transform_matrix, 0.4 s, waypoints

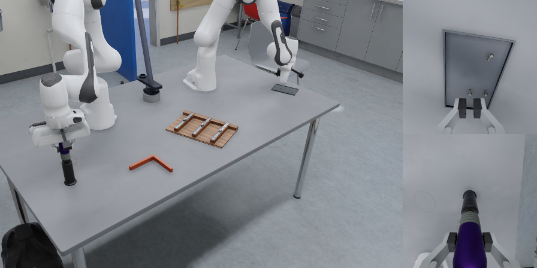R 401 -681 170, 0 0 -100, -23 -97 0, 35. L 386 724 46, 1 0 -100, 48 -88 1, 10. Camera 1582 -1088 986, -61 58 -54, 67 74 4
right matrix: 0.974 -0.225 0.001 0.401 -0.225 -0.974 -0.004 -0.681 0.002 0.004 -1.000 0.170; gripper: 0.035
left matrix: 0.875 0.484 0.005 0.386 0.484 -0.875 -0.004 0.724 0.003 0.006 -1.000 0.046; gripper: 0.010

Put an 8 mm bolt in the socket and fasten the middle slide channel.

right matrix: 0.974 -0.226 0.002 0.401 -0.226 -0.974 -0.002 -0.681 0.002 0.002 -1.000 0.170; gripper: 0.000
left matrix: 0.870 0.493 0.001 0.386 0.493 -0.870 0.000 0.724 0.001 0.001 -1.000 0.015
